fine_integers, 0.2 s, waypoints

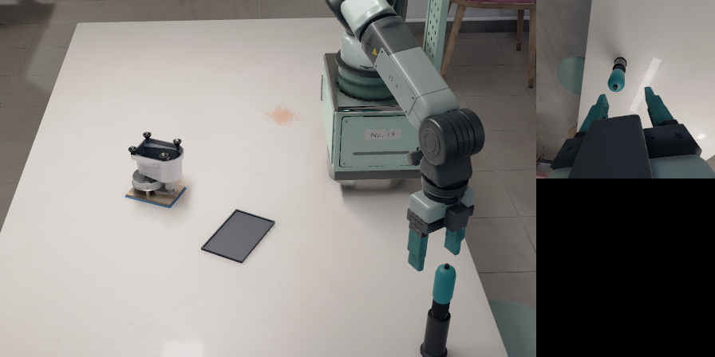R -19 575 224, 0 0 -100, 87 49 0, 66. Camera 282 1589 1091, -2 -82 -57, -100 4 -1
-1860,57478,22445,15910,27078,-76,6573

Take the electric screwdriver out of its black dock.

-3984,58043,20848,15757,27179,-68,6573
